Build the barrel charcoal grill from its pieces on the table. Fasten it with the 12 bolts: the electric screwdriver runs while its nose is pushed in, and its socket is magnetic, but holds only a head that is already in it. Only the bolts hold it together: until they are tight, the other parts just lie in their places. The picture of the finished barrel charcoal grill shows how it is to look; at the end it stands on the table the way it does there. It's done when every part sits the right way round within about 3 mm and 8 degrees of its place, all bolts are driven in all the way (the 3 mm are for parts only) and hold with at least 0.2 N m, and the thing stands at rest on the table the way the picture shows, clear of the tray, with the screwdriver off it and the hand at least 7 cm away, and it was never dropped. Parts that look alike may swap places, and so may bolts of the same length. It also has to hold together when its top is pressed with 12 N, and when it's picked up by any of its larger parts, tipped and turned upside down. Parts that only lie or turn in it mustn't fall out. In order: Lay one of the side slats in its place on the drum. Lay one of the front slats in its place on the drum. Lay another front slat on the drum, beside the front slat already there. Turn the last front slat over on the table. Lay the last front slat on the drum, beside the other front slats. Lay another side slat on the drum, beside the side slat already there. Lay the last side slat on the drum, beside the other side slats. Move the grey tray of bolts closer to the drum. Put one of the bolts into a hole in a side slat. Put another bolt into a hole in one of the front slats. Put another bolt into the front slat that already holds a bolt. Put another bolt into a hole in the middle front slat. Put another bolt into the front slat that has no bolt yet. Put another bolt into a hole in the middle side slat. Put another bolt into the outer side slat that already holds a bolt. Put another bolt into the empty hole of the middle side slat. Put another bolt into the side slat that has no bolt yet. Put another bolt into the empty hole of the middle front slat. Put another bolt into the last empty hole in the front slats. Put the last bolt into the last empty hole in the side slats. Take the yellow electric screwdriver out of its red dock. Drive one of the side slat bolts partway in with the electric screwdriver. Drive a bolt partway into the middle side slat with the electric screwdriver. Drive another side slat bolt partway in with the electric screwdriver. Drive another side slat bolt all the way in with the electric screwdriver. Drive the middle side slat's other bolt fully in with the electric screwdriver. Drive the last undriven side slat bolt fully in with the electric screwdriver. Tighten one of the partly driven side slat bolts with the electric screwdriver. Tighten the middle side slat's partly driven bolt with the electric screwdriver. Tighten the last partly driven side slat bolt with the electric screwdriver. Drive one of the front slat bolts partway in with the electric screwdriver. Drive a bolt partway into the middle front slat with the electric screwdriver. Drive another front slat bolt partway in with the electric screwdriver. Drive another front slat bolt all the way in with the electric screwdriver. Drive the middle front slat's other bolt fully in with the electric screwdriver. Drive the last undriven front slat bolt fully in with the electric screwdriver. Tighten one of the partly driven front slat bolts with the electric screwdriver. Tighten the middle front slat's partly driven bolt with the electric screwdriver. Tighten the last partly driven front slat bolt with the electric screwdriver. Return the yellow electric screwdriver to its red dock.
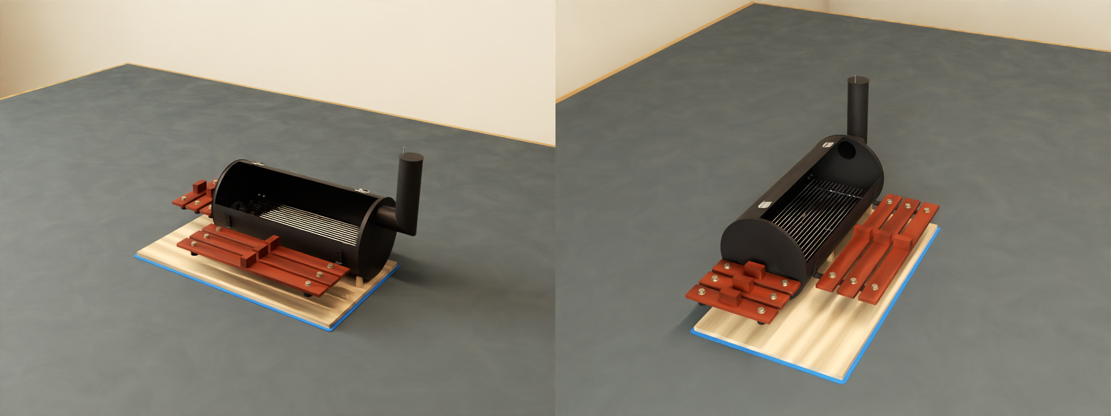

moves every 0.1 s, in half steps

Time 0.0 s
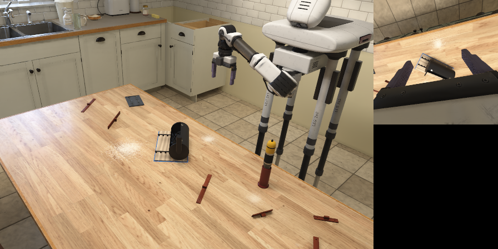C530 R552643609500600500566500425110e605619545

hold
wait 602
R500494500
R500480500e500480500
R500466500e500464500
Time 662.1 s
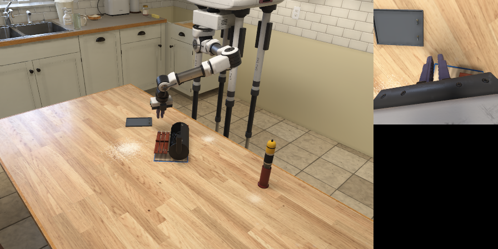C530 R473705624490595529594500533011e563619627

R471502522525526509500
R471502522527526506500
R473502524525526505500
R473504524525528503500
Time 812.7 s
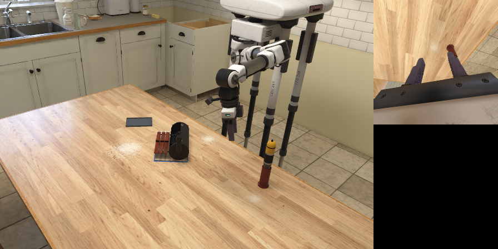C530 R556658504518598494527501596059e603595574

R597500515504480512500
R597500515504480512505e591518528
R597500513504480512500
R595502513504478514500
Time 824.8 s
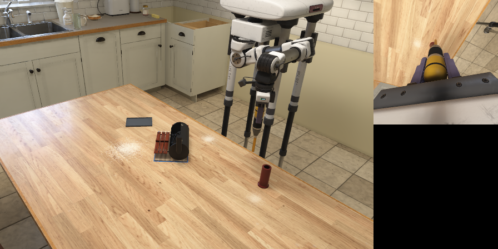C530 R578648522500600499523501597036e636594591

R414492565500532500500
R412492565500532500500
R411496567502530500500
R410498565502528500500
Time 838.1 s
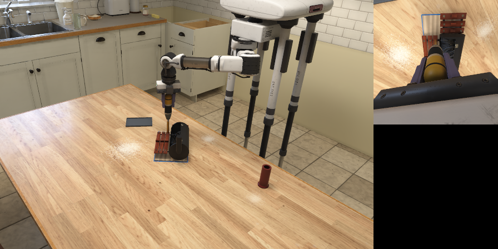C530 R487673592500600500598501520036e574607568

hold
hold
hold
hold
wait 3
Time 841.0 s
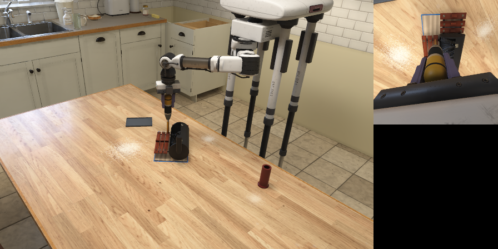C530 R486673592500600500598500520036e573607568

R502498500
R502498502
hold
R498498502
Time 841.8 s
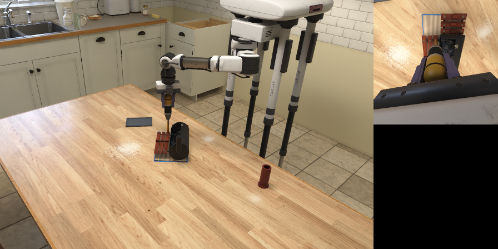C530 R486673592500600500597500524036e573607568

R502500500500466500500
R502500500500462500500
R502500500500462500500
R500500500500462500500
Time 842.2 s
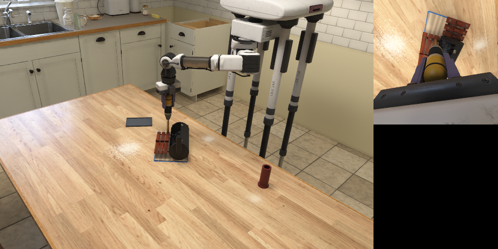C530 R487673592500600500587500550036e573606568

R500500500500462500500
R500500500500460500500
R500500500498460500500
R500500500498462500500
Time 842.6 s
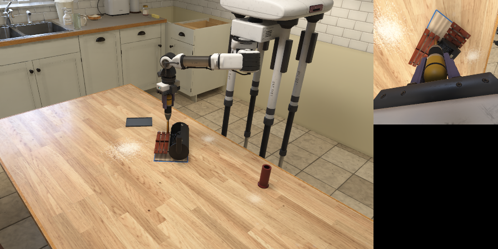C530 R487673592500600500571500571036e573604569

R500500500500462500500
R500500500500462500500
R500500500500462500500
R500500502500462500500
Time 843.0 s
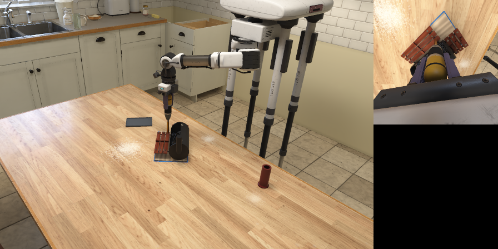C530 R487673592500600500545500589036e573602569

R500500502500462500500
R500500500500462500500
R500500500500470500500
R500498500
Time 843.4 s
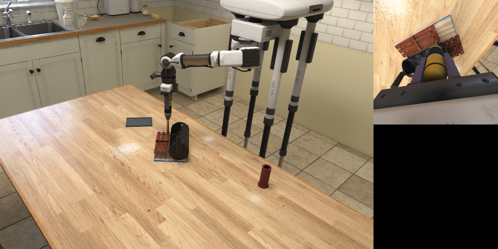C530 R487673592500600500522500597036e573600570

R500498498500496500500
R498498498
hold
R498500500
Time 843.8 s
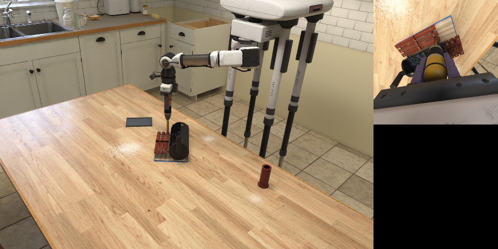C530 R486673592500600500522500598036e573600570

hold
R500500500
hold
hold
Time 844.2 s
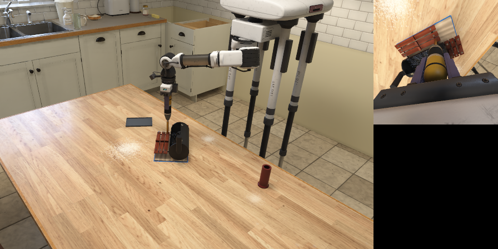C530 R486673592500600500522500598036e573600570

hold
hold
hold
hold
hold
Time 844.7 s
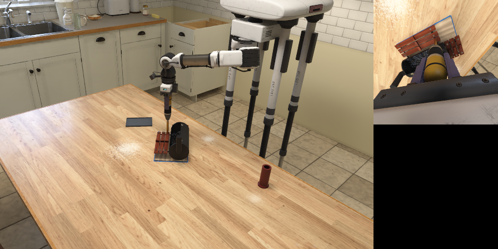C530 R486673592500600500522500598036e573600570

hold
hold
hold
hold
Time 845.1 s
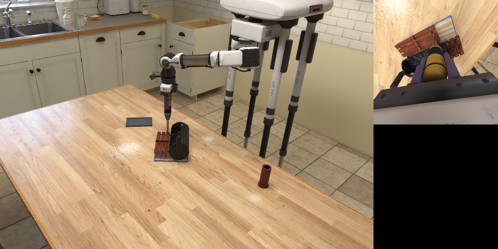C530 R486673592500600500522500598036e573600570

hold
hold
hold
hold
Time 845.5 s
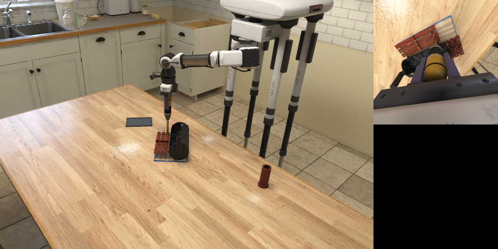C530 R486673592500600500522500598036e573600570

hold
hold
hold
hold
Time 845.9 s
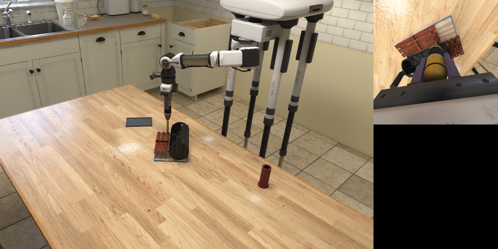C530 R486673592500600500522500598036e573600570

hold
hold
hold
hold
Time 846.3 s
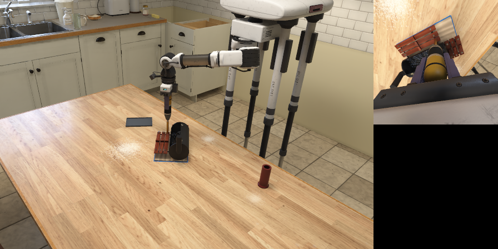C530 R486673592500600500522500598036e573600570

hold
hold
hold
hold
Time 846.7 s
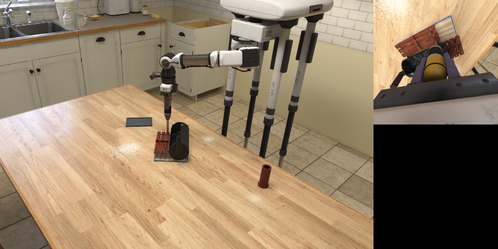C530 R486673592500600500522500598036e573600570

hold
hold
hold
hold
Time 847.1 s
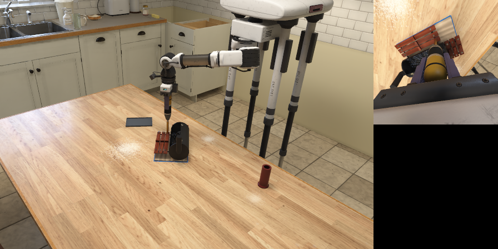C530 R486673592500600500522500598036e573600570

hold
hold
hold
hold
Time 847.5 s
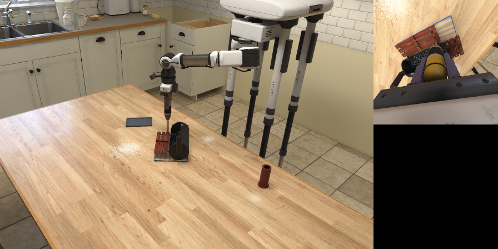C530 R486673592500600500522500598036e573600570

hold
hold
hold
hold
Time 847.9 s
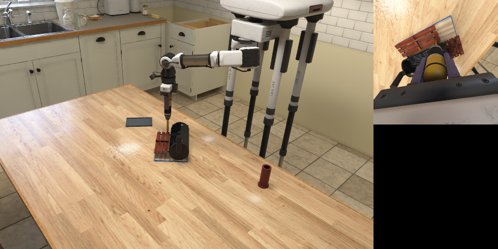C530 R486673592500600500522500598036e573600570

hold
hold
hold
hold
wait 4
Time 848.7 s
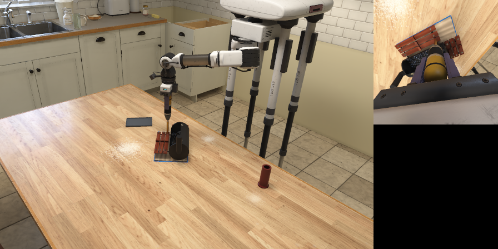C530 R486673592500600500522500598036e573600570

hold
hold
hold
hold
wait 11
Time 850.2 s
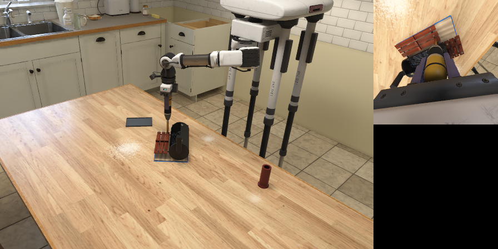C530 R486673592500600500522500598036e573600570

hold
hold
hold
hold
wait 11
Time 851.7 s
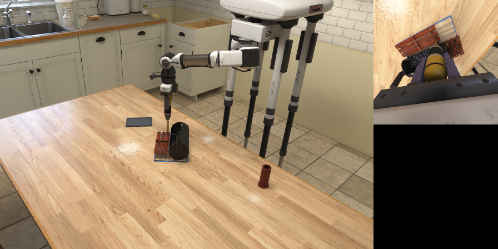C530 R486673592500600500522500598036e573600570

hold
hold
hold
hold
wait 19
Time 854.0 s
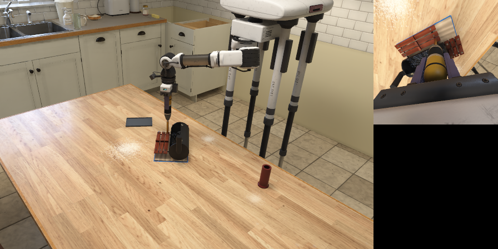C530 R486673592500600500522500598036e573600570

hold
hold
hold
hold
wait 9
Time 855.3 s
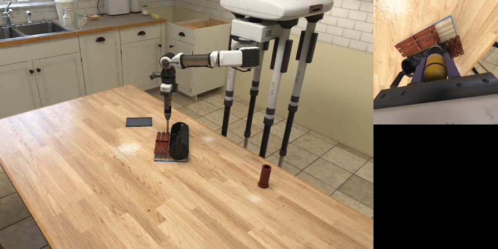C530 R486673592500600500522500598036e573600570

hold
hold
hold
hold
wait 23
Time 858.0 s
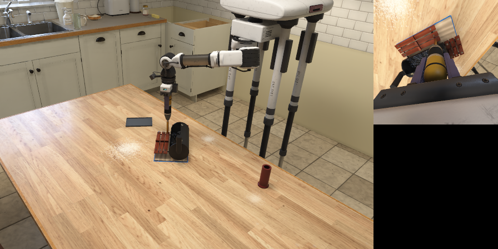C530 R486673592500600500522500598036e573600570

hold
hold
hold
hold
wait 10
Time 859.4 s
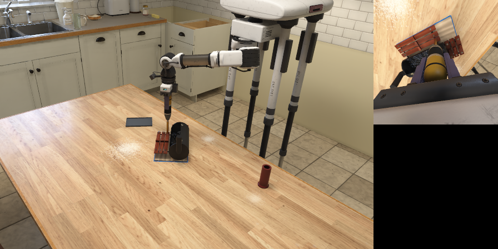C530 R486673592500600500522500598036e573600570

hold
hold
hold
hold
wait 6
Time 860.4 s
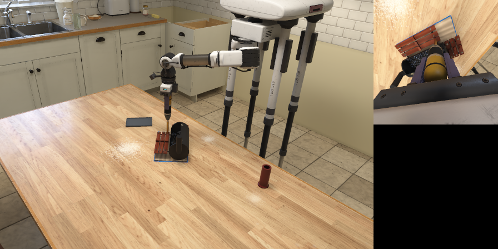C530 R486673592500600500522500598036e573600570

hold
hold
hold
hold
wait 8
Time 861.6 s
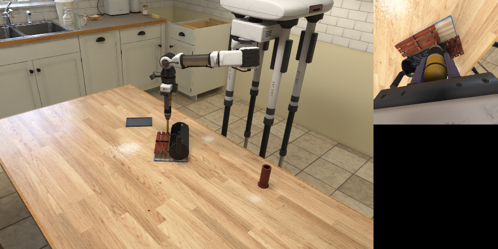C530 R486673592500600500522500598036e573600570

hold
hold
hold
hold
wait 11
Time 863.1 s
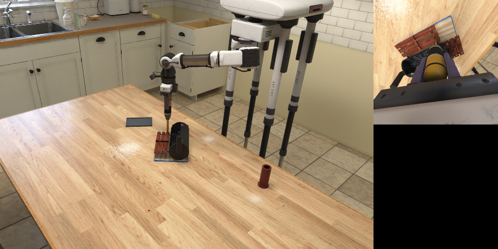C530 R486673592500600500522500598036e573600570

hold
hold
hold
hold
hold
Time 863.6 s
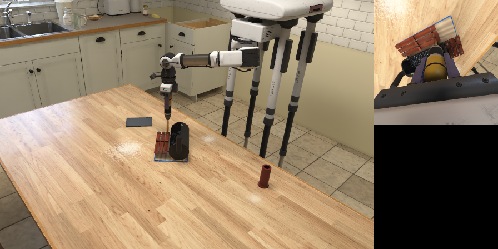C530 R486673592500600500522500598036e573600570

hold
hold
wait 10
R500498498
hold
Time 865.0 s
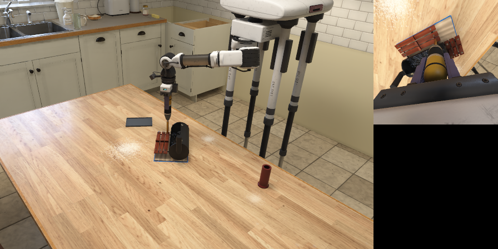C530 R486673592500600500522500598036e573600570

R498498498
R498498498
R500498498
R502498498
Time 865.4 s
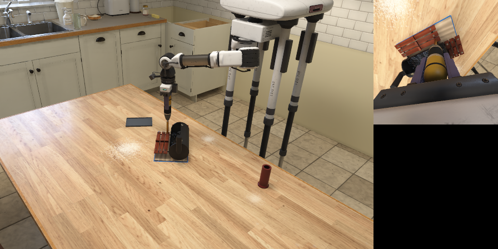C530 R486673592500600500522499598036e573601570

R504498499
R502500502
hold
R500500502
